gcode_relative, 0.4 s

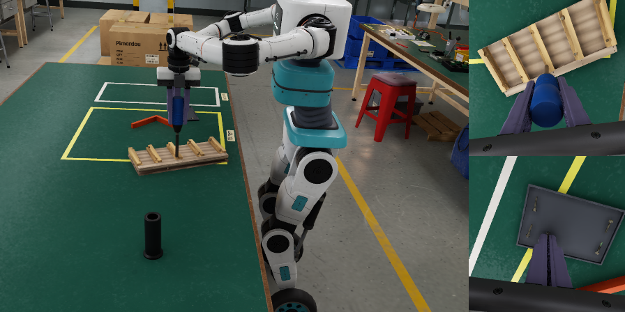R 504 -251 15, 1 0 -100, -39 92 0, 2. L 449 208 163, 1 0 -100, -99 -17 -1, 35. Base. Camera 314 1519 724, -4 -89 -46, -100 0 7

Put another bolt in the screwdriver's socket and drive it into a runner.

T1 G91 G1 X0.0 Y0.0 Z0.0 A0.0 B0.0 C0.0 S0.0
T2 G91 G1 X0.8 Y0.0 Z-0.9 A0.0 B0.0 C0.0 S0.2
